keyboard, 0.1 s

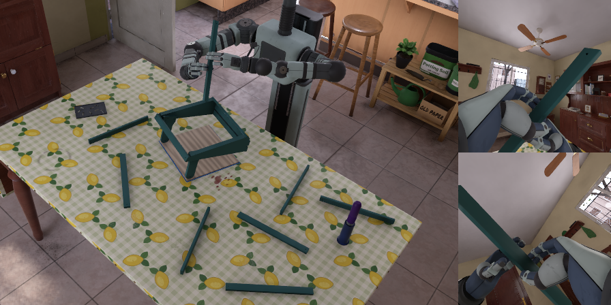R -13 987 1519, 81 -33 -48, -58 -51 -64, 21, tips 12 22 104, 20 55 105, 5 56 104, -8 36 47. L 1 951 1540, -82 30 49, 57 53 62, 37, tips 12 -15 104, 20 -64 105, 5 -64 105, -8 -34 55. Base. Camera 1449, 5 69 73, 100 -7 0

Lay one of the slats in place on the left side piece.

R> x15 L> x11 thumb 1 -6 -1 index 0 2 0 middle 0 2 -1 ring 0 0 -1
